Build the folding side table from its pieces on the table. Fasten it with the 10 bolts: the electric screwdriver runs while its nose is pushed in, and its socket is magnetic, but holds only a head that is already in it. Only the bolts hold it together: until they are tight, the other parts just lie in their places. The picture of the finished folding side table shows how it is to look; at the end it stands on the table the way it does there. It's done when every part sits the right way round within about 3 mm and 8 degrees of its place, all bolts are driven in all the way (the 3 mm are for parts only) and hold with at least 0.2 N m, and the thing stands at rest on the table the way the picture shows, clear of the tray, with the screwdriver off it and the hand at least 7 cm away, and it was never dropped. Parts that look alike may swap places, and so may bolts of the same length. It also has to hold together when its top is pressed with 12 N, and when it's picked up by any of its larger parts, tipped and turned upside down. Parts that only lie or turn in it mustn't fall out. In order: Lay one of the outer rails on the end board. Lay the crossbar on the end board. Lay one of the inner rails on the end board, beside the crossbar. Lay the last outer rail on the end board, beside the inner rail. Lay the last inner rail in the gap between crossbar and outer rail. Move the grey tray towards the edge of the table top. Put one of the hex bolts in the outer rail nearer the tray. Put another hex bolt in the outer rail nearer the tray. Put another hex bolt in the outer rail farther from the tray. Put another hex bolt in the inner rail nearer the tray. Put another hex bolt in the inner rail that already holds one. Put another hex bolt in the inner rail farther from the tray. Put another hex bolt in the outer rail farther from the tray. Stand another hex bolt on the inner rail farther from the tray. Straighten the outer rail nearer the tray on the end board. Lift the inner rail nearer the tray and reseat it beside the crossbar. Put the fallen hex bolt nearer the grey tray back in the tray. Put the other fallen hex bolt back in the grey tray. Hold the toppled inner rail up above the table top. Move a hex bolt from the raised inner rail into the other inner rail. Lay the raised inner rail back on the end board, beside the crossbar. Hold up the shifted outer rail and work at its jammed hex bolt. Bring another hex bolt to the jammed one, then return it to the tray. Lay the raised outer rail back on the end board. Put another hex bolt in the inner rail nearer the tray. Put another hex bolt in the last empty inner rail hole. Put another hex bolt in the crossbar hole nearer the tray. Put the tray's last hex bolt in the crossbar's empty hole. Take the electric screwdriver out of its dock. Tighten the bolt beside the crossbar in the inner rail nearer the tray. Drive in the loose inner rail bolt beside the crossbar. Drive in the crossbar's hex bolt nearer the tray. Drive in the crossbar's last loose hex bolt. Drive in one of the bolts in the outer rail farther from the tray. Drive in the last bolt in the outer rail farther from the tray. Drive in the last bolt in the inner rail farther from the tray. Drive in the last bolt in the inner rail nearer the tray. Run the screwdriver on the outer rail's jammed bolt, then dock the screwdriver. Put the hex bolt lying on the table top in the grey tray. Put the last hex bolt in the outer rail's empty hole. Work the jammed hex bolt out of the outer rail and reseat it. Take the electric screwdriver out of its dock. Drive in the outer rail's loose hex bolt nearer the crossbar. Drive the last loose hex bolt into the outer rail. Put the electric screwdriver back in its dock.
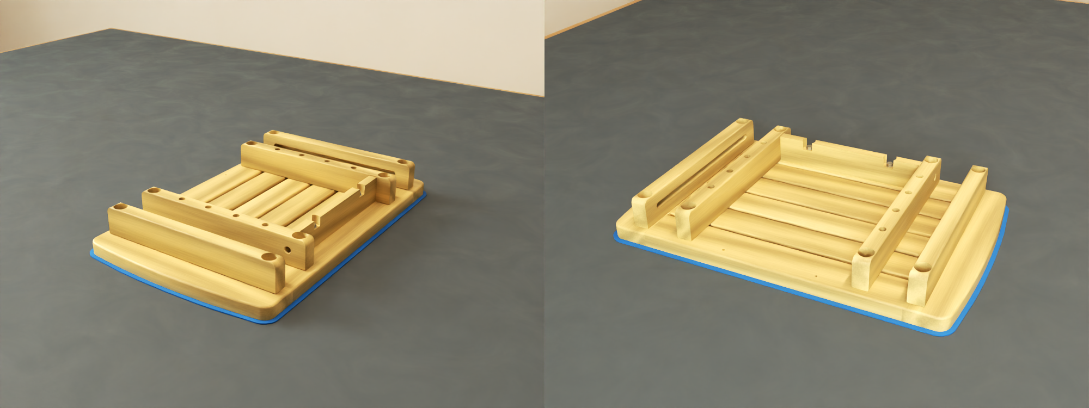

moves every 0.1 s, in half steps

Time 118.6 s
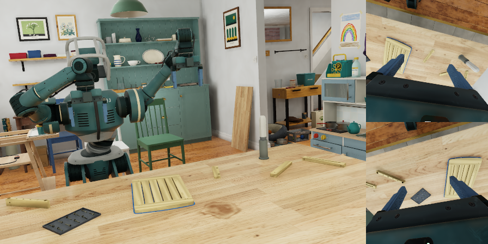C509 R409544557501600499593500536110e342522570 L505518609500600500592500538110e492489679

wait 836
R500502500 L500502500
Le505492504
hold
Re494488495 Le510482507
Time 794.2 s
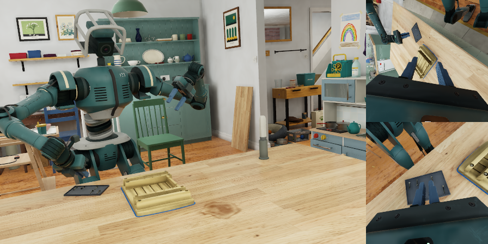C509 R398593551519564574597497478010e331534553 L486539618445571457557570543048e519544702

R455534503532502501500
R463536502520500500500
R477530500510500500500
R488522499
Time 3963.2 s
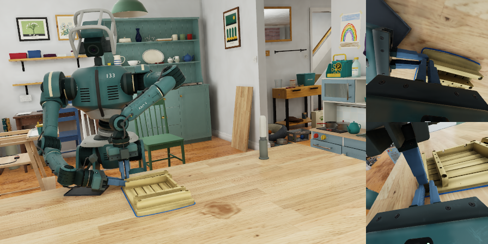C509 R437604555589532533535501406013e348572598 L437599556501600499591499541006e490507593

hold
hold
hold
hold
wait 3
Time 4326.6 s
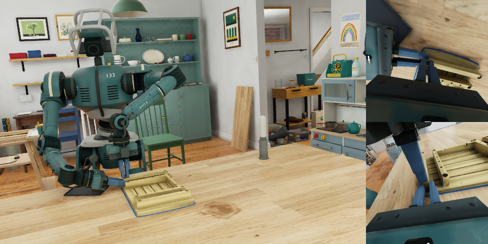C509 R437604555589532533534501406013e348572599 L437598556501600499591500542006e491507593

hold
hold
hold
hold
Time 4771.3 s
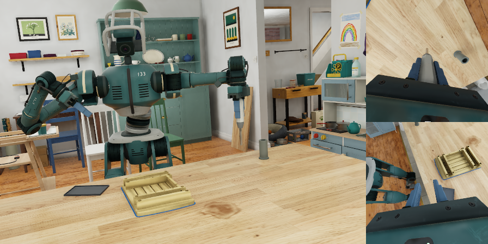C509 R402539583570571508519493402032e321547618 L556552584501600499555501584030e565514658

hold
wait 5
B500500501
B499504510
B499509527
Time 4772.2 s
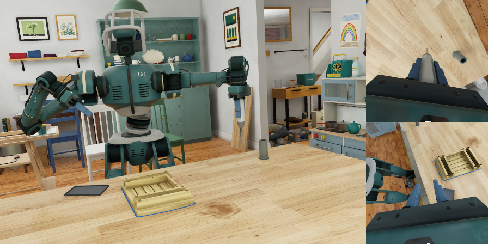C509 R404539583570571510521493403032e322547617 L558552587502600499553500585030e565514659

B498515545
B497519556
L502498501 B496521560
B496519555
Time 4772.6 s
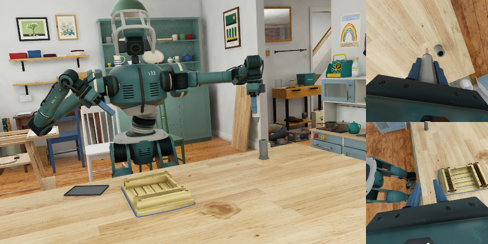C509 R429539583567571521537493407032e341547603 L581552612501600499538501592030e574514683

B497515544
B498509527
hold
hold
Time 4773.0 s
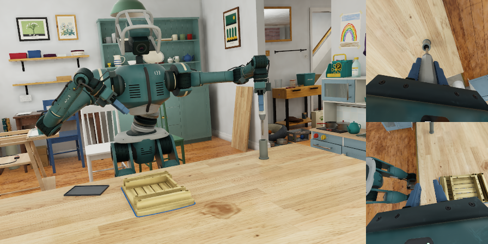C509 R439539584565571525543493410032e352547597 L588552624501600499532501595030e578514697

hold
hold
hold
hold
hold
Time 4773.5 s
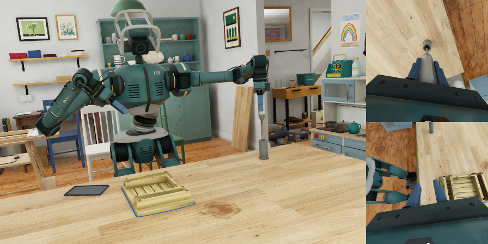C509 R439539584565571525543493410032e352547597 L588552623501600499532501595030e578514697

hold
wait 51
L500508500
L500520500
L502536501
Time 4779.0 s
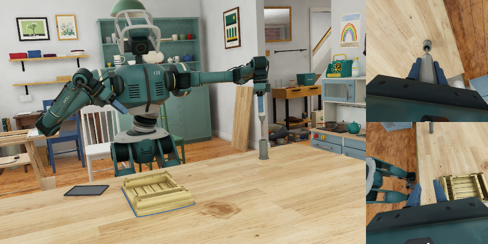C509 R439539584565571525543493410032e352547597 L588554623502600499532500595030e578514697

L502550501
L500560500
L498564499
L498560499
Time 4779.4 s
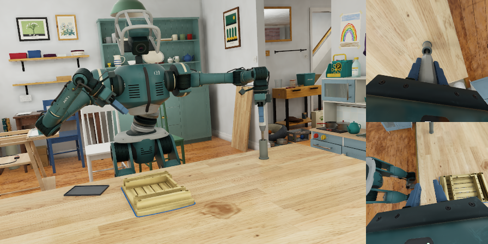C509 R439539584565571525543493410032e352547597 L588565623501600499532500595030e578517698

L498554499
L500538500
L502526501
L500514503
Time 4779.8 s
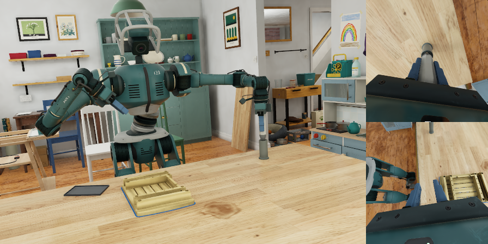C509 R439539584565571525543493410032e352547597 L588576623501600499532501595030e578519698

L499508502
L500504500
L498504499
hold
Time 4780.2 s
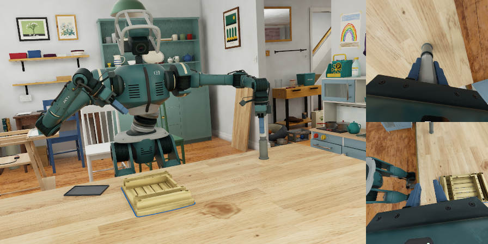C509 R439539584565571525543493410032e352547597 L588578623502600499532501595030e577520698

hold
hold
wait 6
L500500500502500501522
hold
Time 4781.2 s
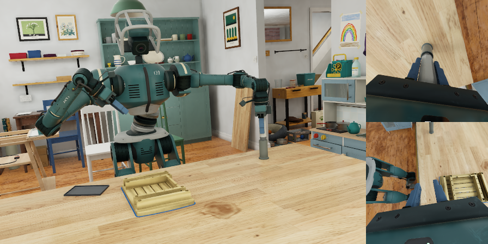C509 R439539584565571525543492410032e352547597 L588578623502600499532500595036e578520698

hold
L499500502500500500500
hold
hold
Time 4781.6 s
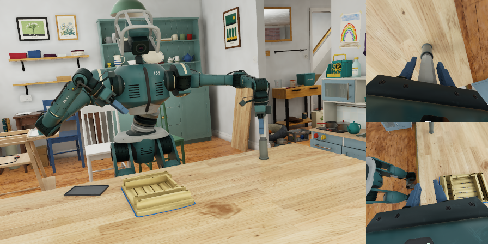C509 R439539584565571525543492410032e352547597 L588578623502600499532500595052e578520698

L500496500
L500480500
L501458498
L500432500
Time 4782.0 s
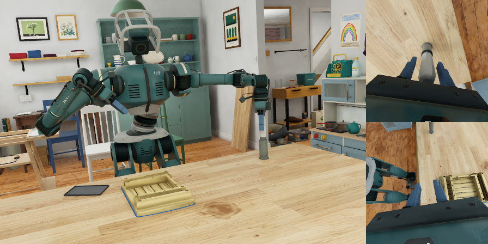C509 R439539584565571525543492410032e352547597 L588572623502600499532500595052e578519698

L500414500
L499404502
L483406499499500502500e502474491
L448428496498500506500
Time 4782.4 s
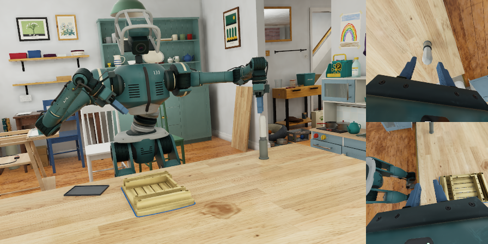C509 R439538584565571525543493410032e352547597 L585552623501600498532501595052e578515697

L416452491496500512500
L398470488494500521500
L392478486491500528500
L392482486489500532500
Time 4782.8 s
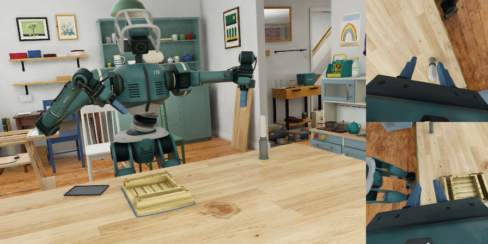C509 R439539584565571525543493410032e352547598 L567546621488599494531510594052e578514696

L391484488487500533500
L388486488488500536500
L387486487488502536500e500500503
Re502504497 L386486484487500533500
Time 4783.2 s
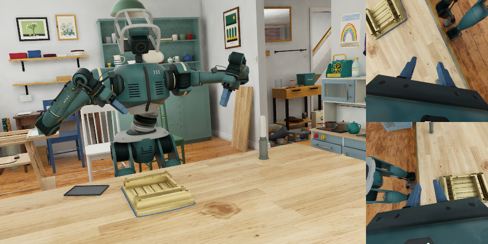C509 R439538584565571525543492410032e352546598 L540542618462591484527527592052e578514697

L386488484487500533500e500506493
L395490486489500532500
L411488488490500530500
L437494490493500522500
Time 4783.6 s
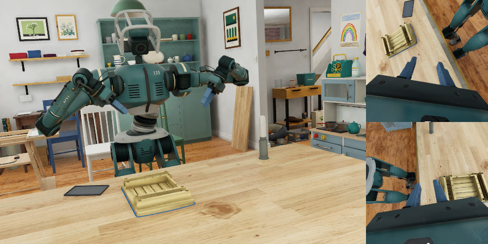C509 R439538584565571525543492410032e352547597 L520540615444580478520539590052e578516695

L460496493495500514500
L481498495
hold
hold
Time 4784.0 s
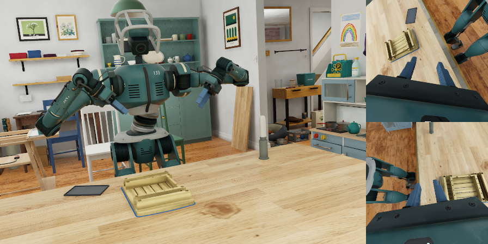C509 R439539584565571525543492410032e352547597 L516540614441577476519542589052e578517694

hold
hold
hold
hold
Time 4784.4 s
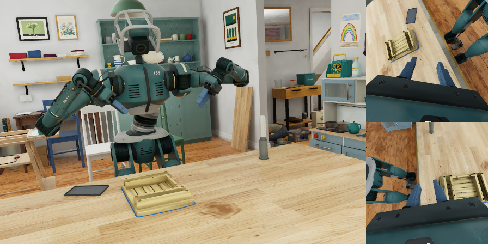C509 R439539584565571525543492410032e352547597 L516540614441577476518542589052e578517694

hold
hold
hold
hold
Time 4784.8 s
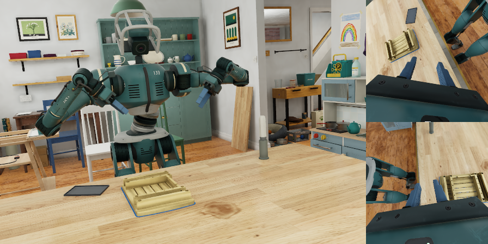C509 R439539584565571525543492410032e352547597 L516540614441577476518542589052e578517694

done
